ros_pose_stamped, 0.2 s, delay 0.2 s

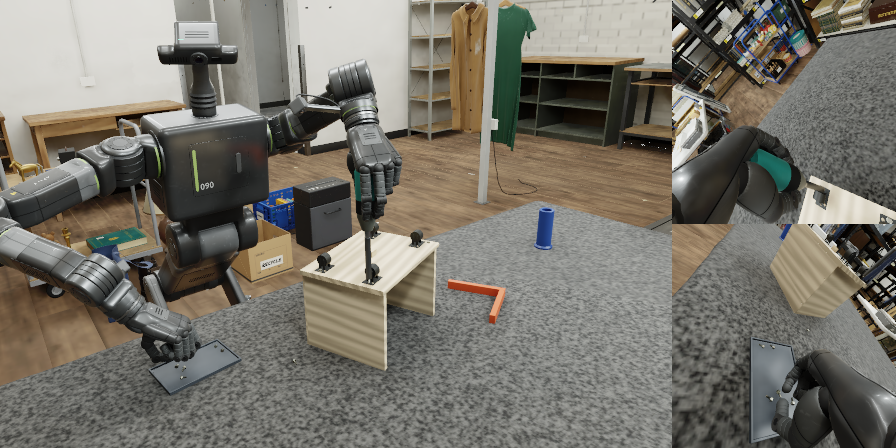R 473 -286 21, 0 0 -100, 43 90 0, 2, tips 18 35 106, 19 59 108, 7 44 74, -10 40 66, -21 39 60. L 683 16 312, 0 3 -100, -94 34 1, 29, tips 15 -20 124, 24 -64 126, 6 -64 125, -10 -43 56, -22 -42 51. Base. Camera 1336 -492 600, -77 53 -35, 57 82 -4
right_pose: {position: {x: 0.4730, y: -0.2860, z: 0.0213}, orientation: {x: -0.223, y: -0.975, z: 0.001, w: 0.001}}
right_gripper: {position: 0.0017}
right_thumb: {thumb_x: 0.0177, thumb_y: 0.0345, thumb_z: 0.1064}
right_index: {index_x: 0.0185, index_y: 0.0587, index_z: 0.1079}
right_middle: {middle_x: 0.0066, middle_y: 0.0436, middle_z: 0.0743}
right_ring: {ring_x: -0.0101, ring_y: 0.0402, ring_z: 0.0658}
right_little: {little_x: -0.0210, little_y: 0.0388, little_z: 0.0597}
left_pose: {position: {x: 0.6833, y: 0.0164, z: 0.3121}, orientation: {x: -0.574, y: 0.819, z: 0.013, w: 0.008}}
left_gripper: {position: 0.0291}
left_thumb: {thumb_x: 0.0154, thumb_y: -0.0198, thumb_z: 0.1241}
left_index: {index_x: 0.0240, index_y: -0.0639, index_z: 0.1257}
left_middle: {middle_x: 0.0063, middle_y: -0.0639, middle_z: 0.1251}
left_ring: {ring_x: -0.0102, ring_y: -0.0429, ring_z: 0.0563}
left_little: {little_x: -0.0220, little_y: -0.0419, little_z: 0.0508}
base: {forward: 0.0000, left: 0.0000, turn_left: 0.000}

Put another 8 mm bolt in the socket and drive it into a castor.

right_thumb: {thumb_x: 0.0178, thumb_y: 0.0346, thumb_z: 0.1064}
right_index: {index_x: 0.0185, index_y: 0.0584, index_z: 0.1072}
right_middle: {middle_x: 0.0066, middle_y: 0.0437, middle_z: 0.0745}
right_ring: {ring_x: -0.0099, ring_y: 0.0406, ring_z: 0.0649}
right_little: {little_x: -0.0207, little_y: 0.0388, little_z: 0.0597}
left_pose: {position: {x: 0.6827, y: 0.0146, z: 0.3148}, orientation: {x: -0.574, y: 0.819, z: 0.012, w: 0.008}}
left_gripper: {position: 0.0142}
left_thumb: {thumb_x: 0.0167, thumb_y: -0.0468, thumb_z: 0.1170}
left_index: {index_x: 0.0221, index_y: -0.0503, index_z: 0.1216}
left_middle: {middle_x: 0.0058, middle_y: -0.0520, middle_z: 0.1201}
left_ring: {ring_x: -0.0102, ring_y: -0.0428, ring_z: 0.0560}
left_little: {little_x: -0.0214, little_y: -0.0414, little_z: 0.0507}
